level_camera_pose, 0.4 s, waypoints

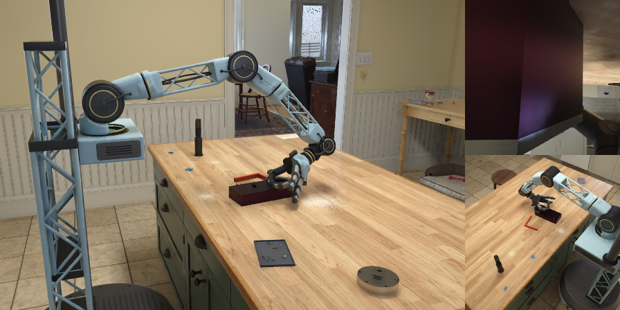R 152 544 1546, -75 43 -50, 56 0 -83, 0, tips 0 -13 158, 30 112 167, 0 10 160, -30 113 166. Camera 1362, 0 26 96, 100 0 0
R538636636425543450556500417000t500500500i500500500m500500500r500500500

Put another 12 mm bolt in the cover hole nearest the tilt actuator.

Rt500501499i500505495m500498499r500501500
